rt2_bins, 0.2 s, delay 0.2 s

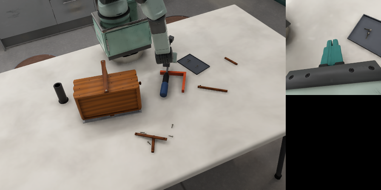R 216 164 45, -63 41 -66, 55 84 0, 2. Camera 1240 -337 920, -67 22 -70, 39 92 -8

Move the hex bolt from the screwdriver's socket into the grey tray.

0 126 129 128 128 128 128 254
